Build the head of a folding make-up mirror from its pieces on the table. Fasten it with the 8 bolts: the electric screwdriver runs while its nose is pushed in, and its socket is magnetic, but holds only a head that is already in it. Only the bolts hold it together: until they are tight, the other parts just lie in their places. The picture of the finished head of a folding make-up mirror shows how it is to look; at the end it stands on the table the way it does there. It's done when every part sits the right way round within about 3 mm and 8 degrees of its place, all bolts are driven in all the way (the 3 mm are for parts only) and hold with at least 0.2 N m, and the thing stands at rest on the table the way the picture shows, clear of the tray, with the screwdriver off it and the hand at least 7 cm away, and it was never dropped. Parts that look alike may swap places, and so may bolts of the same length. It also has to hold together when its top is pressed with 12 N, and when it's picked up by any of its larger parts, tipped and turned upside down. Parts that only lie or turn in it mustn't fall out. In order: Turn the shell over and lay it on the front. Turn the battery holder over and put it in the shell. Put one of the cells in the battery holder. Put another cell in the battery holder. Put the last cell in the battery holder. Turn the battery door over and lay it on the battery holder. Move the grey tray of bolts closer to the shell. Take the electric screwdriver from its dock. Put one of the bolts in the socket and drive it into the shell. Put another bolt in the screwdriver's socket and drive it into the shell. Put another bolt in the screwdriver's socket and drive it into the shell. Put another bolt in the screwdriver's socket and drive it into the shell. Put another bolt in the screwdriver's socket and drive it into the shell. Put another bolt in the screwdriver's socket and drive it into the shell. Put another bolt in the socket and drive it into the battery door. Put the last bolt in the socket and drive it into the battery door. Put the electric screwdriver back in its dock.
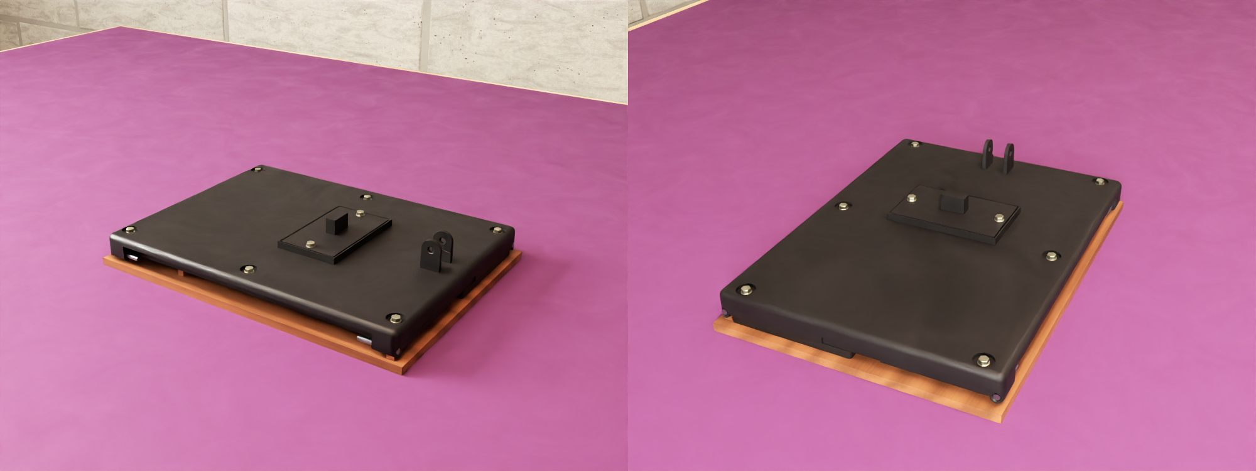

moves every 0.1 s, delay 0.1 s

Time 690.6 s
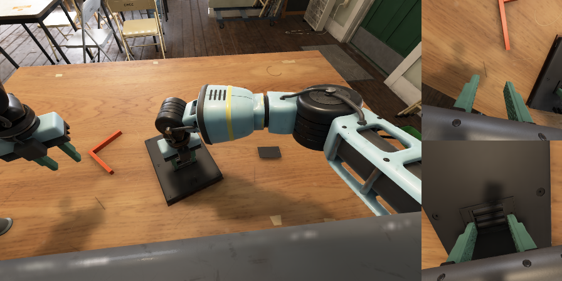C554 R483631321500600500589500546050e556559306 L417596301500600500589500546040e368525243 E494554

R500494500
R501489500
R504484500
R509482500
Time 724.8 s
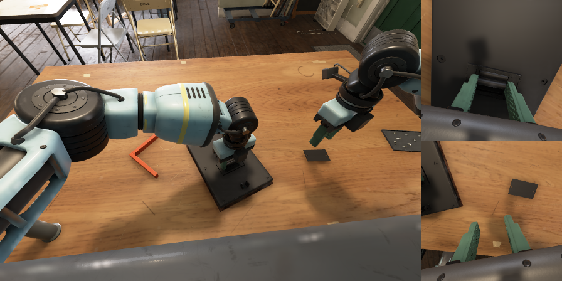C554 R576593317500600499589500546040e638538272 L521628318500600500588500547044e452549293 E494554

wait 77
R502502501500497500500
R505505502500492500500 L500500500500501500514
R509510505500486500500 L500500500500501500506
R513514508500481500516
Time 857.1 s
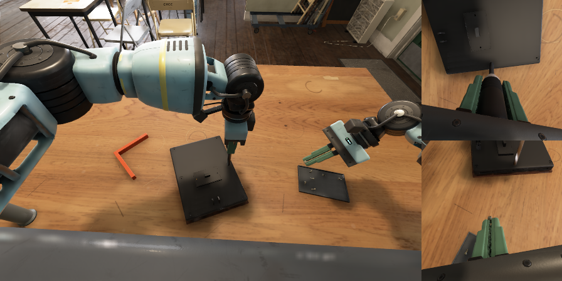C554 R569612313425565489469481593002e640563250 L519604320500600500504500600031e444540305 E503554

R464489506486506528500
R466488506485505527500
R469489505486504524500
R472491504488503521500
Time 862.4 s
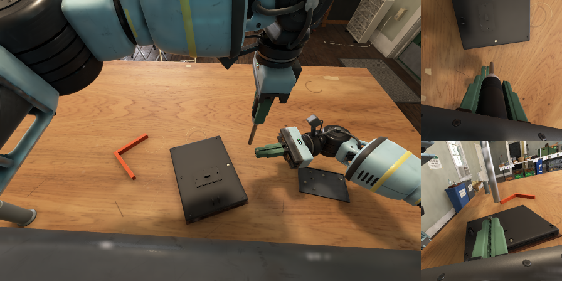C554 R535605315401508486486500599002e626582258 L532572318500600500504500600031e457523301 E503554

R495501500 L505501500
hold
R499500500
hold
hold
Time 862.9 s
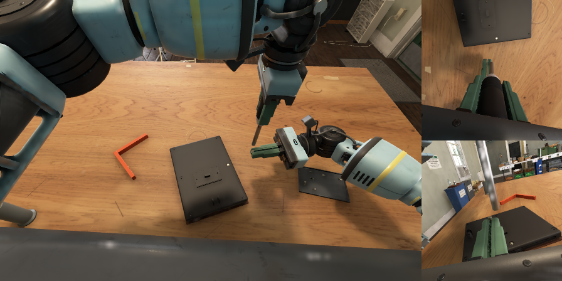C554 R533606315401508486486500599002e626582258 L534572318500600500504500600031e459524301 E503554

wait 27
L500500499
L500502496
L500504494
L501505493
L501505495
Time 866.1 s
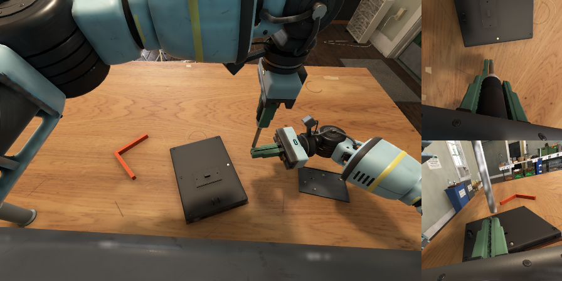C554 R533605315401508486486500599002e626582258 L534573316500600500504500600031e458524301 E503554

L501504498
L500503499
R500499500
L500501499
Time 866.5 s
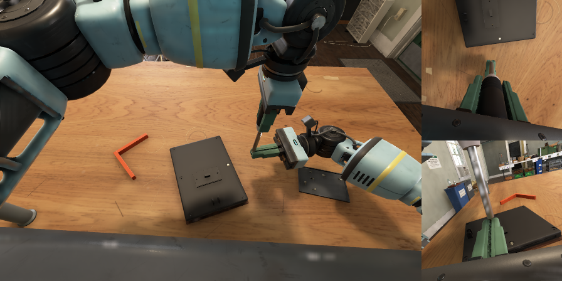C554 R533606315401508486486501599002e626582258 L534575315500600500504500600031e458525301 E503554

L500500498
L500501498
hold
L500502500
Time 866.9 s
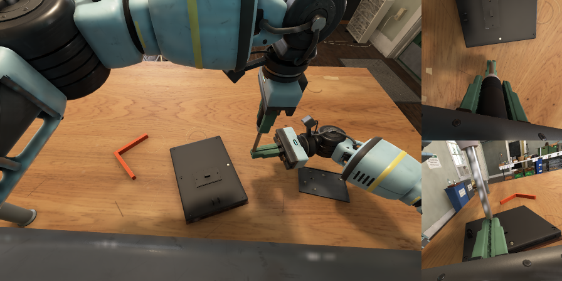C554 R533606315401508486486500599002e626582258 L534575315500600500504500600031e458525301 E503554

L500503500
L499504500
L499504500
L499505500
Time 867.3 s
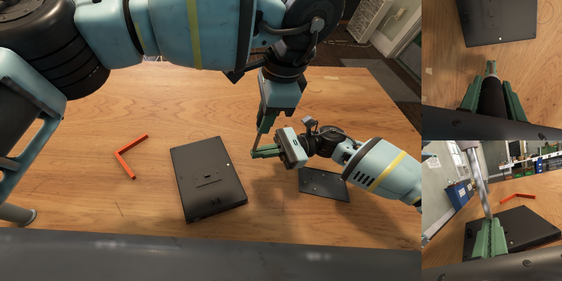C554 R533606315401509486486501599002e626582258 L534575315500600500504500600031e458525302 E503554

L499505500
L499505500
hold
hold
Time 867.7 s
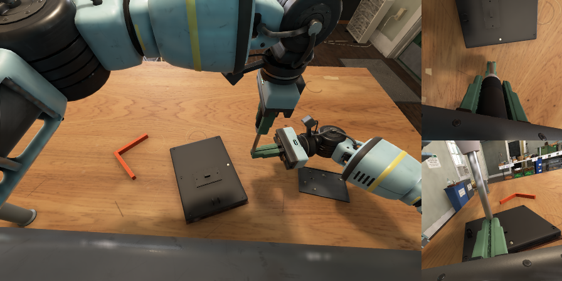C554 R533606315401508486486501599002e626582258 L534576315500600500504500600031e458526302 E503554

L499503500
L499502499
L500499500
L500497500
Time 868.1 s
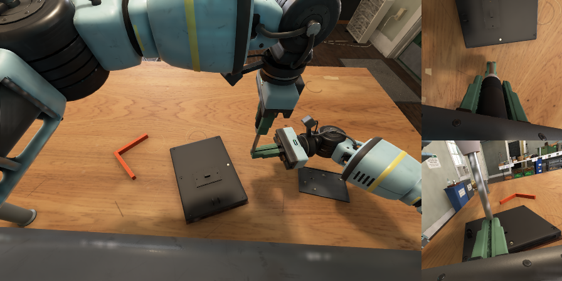C554 R533606315401508487487500599002e626582258 L533576315500600500504500600031e458526302 E503554

Le500496499
hold
hold
hold
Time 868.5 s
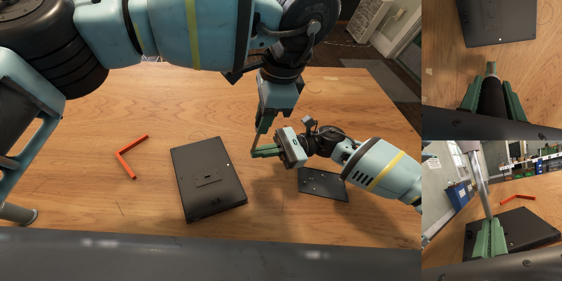C554 R533606315401508486486500599001e625582259 L533576315500600500504500600031e458525302 E503554

hold
hold
hold
hold
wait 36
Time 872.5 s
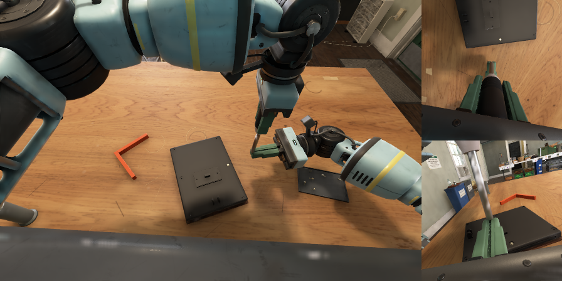C554 R533606315401508486486500599001e625582259 L533576315500600500504500600031e457525302 E503554

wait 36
R500500500500500500514
R500500500500500500508
hold
hold
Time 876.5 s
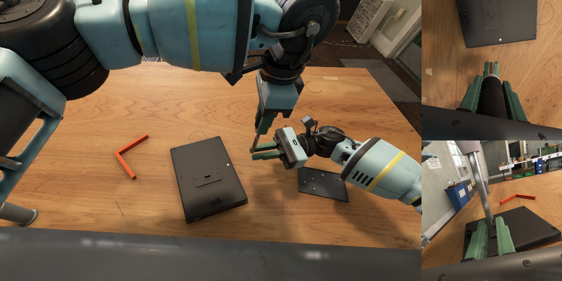C554 R533606315401508486486500599010e625582259 L533577315500600500504500600031e457525302 E503554

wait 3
L500498500
L500496500
R502500500 L499494500
R505499500 L497493500
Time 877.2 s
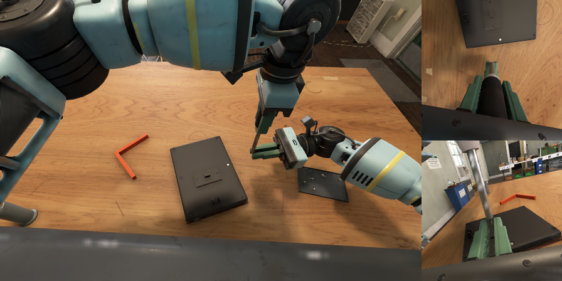C554 R534606315401508486486500599009e625582259 L533575315500600500504500600031e457525302 E503554

R510499501 L489495499
R515499502 L480498498
R522500501500500497500 L469504496
R528500500499500493500 L461509494
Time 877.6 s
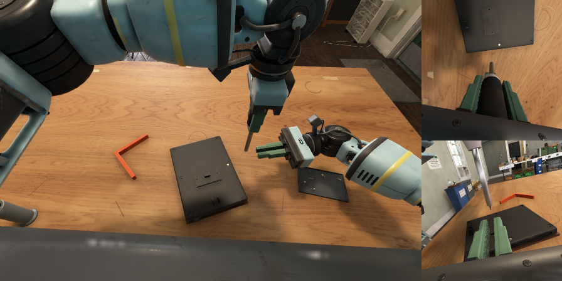C554 R540606316401510487487501599009e628580257 L525575314500600500504500600031e448525303 E503554

R533503499498501488500 L456513494
R536506497497502482500 L454515494
R539509495497502476500 L454517493
R542511494496502472500 L454516493
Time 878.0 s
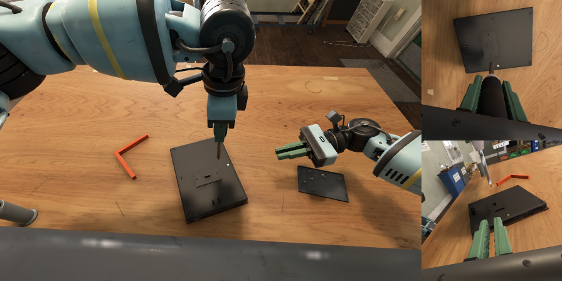C554 R554608315405530488490507599009e634573254 L507581312500600500504500600031e433527303 E503554

R544511494496504470500 L455516494e456506491
R546510495496505470500e516470490 L456516494
R547510494497505471500 L462516494
R547508494498506471500 L469517496
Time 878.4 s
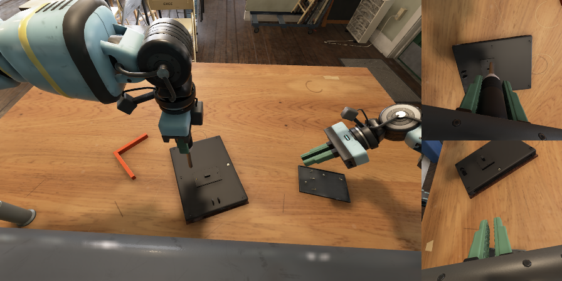C554 R577612312431572491503515599009e643556247 L486588308500600500504500600031e410531297 E503554

R547510494498507470500 L479519497
R548510496499507470500 L489519498
R547510496500507471500 L495516499
R546510496501508472500 L498510500
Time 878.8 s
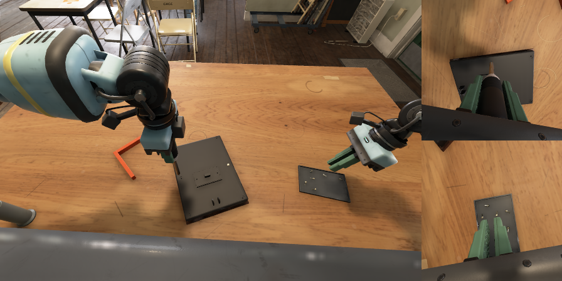C554 R598616310468595496520511597009e646551243 L480596307500600500504500600031e404536295 E503554

R540511497501507476500 L500505500
R532514498501505480500
R521519498500503487500 L500500500
R511523498500502493500
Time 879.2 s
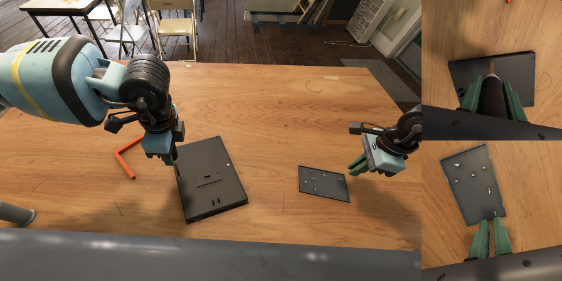C554 R612623309497600499530502595009e646551242 L480598307500600500504500600031e404537295 E503554

R504523499
R501521500500500499500e497503505
R500516501
R500511501
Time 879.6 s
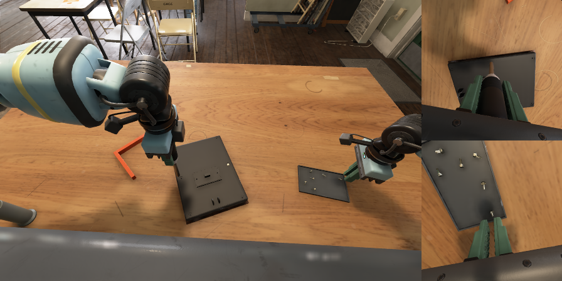C554 R613632309500600499531501595009e645553244 L480599308500600500504500600031e404537295 E503554

R499507500
hold
hold
hold
hold
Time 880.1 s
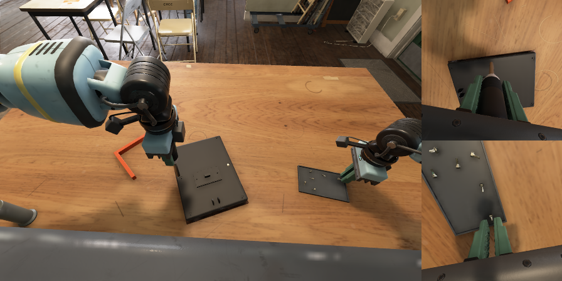C554 R613634309500600499531501595009e645554244 L480599308500600500504500600031e404537295 E503554

hold
hold
hold
hold
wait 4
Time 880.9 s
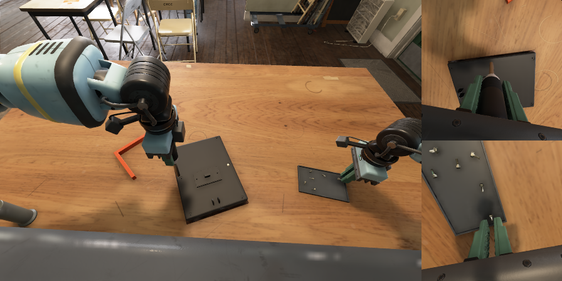C554 R613634309500600499531501595009e645554244 L480599308500600500504500600031e404537295 E503554

hold
hold
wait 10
R501503499 L501501500
R502507499 L503504499
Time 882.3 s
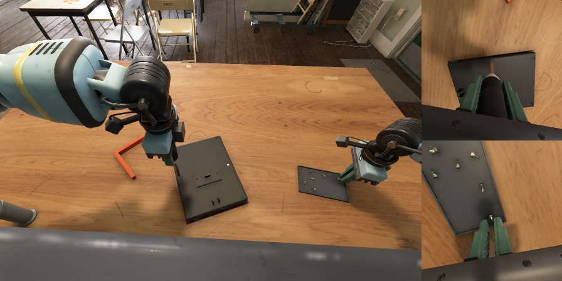C554 R613634309500600499531501595009e645554244 L480599308500600500504500600031e404537295 E503554

R502507499500501499500 L504506499
R501504500500501500497 L504505499
R500501500500500500500 L503504499
L501503499
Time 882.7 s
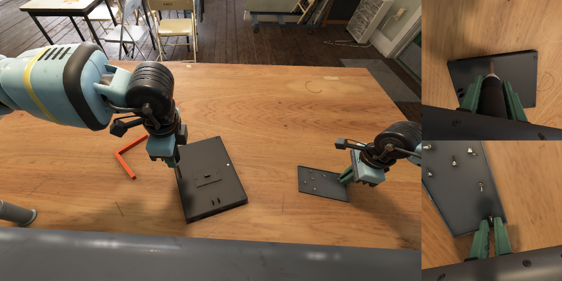C554 R614636309500600499532501595002e645555244 L481601307500600500504500600031e405539296 E503554

L500502500
L500501502
L500500503
L500500503
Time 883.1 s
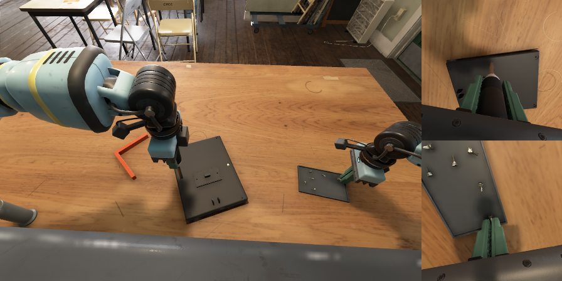C554 R613636309500600499531501595002e645555244 L481602307500600500504500600031e405539296 E503554

R499500501 L500501501
R497500501
R496500501 L499501498
R496500501 L499501497
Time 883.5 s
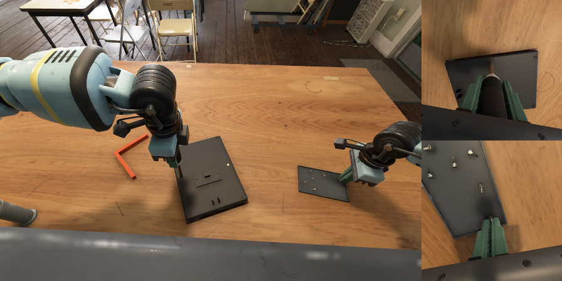C554 R613636309500600499531501595002e644555245 L481602308500600500504500600031e405539296 E503554

R496500501 L499501497
R496500501 L499501498
R497500502 L500500500
R497500502 L501500501
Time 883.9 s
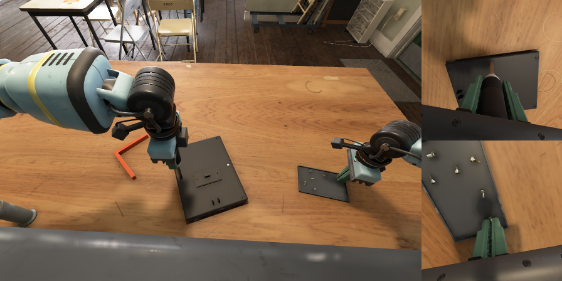C554 R611636310500600499531501595002e644555246 L481603307500600501504499600031e405540296 E503554

L501500501
R500500500500500500506
hold
hold
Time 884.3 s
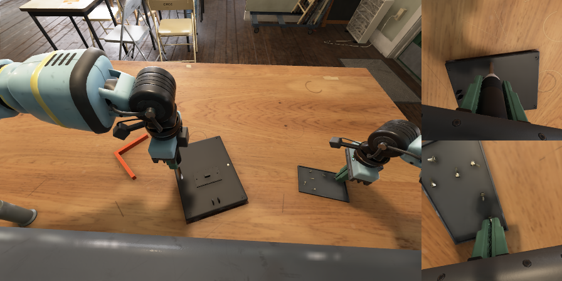C554 R610636310500600499531501595007e644556246 L481603307500600500504500600031e405540296 E503554

R500501499
hold
R501501500
R501502500
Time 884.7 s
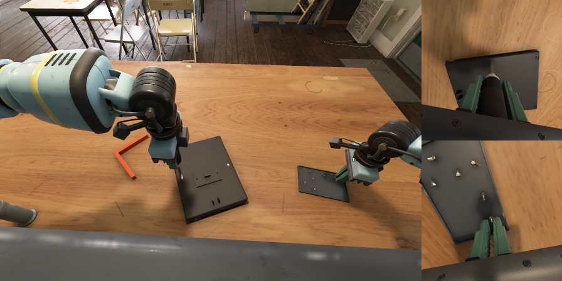C554 R611637310500600499531501595007e644556246 L481603308500600500504500600031e405540296 E503554

hold
hold
R500501500500500500503
R500501500500500500503
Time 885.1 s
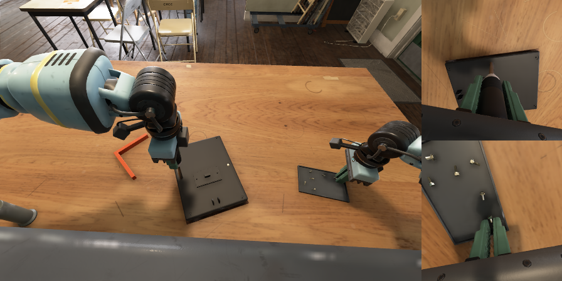C554 R611637310500600499532501595010e644556246 L481603308500600500504500600031e405540296 E503554

R500500500500500500497
hold
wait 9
R499500500 L500500500
L500502500
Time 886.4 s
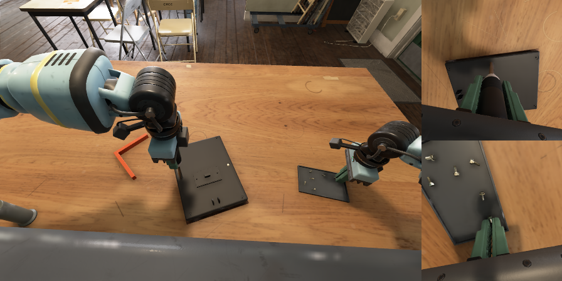C554 R611637310500600499532501595004e644556246 L481603308500600500504500600031e405540296 E503554

R498501500 L500503500
R498502500 L500504500
L500505500
L500505500
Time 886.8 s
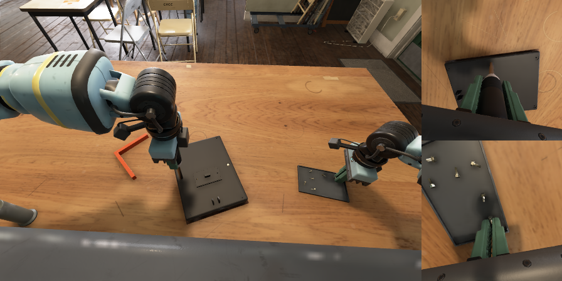C554 R610638310501600499532501595004e643556247 L481604308500600500504500600031e405540296 E503554

hold
hold
hold
R499502500500500500497
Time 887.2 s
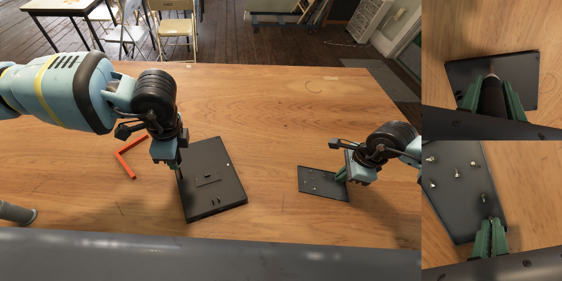C554 R610638310501600499532501595004e643556247 L481604308500600500504500600031e406540296 E503554

hold
L500504499
hold
hold
